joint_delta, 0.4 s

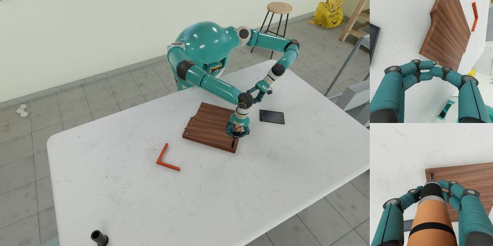R joints 134 48 -109 63 -60 79 -5, 642 -159 146, 1 0 -100, -76 -65 -1, 25, tips 0 -21 145, 12 22 146, -12 20 145. L joints 78 74 -48 121 -76 55 -49, 445 78 103, 2 -68 -73, -29 -70 65, 0, tips 0 5 129, 12 -4 130, -12 -4 129. Torso joints 371. Base. Camera 1151 -687 1065, -58 27 -77, 44 90 -1

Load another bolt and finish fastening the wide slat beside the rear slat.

R493499498501499494500485t500517493i500485495m500489496 L454487534507511476276500t500498499i500502499m500501500
